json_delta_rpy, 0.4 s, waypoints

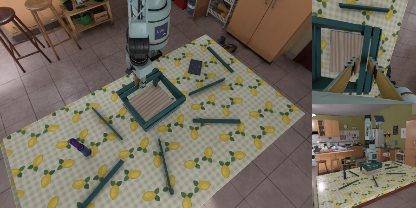R 502 -426 196, -14 0 -99, -99 -7 14, 36. Base. Camera 1077 -705 1050, -41 28 -87, 57 82 0

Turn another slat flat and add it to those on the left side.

{"arm": {"position": {"x": -0.6, "y": 0.7, "z": 10.7}, "rotation": {"roll": 0.3, "pitch": 0.4, "yaw": 0.0}, "grip": 0.22}}
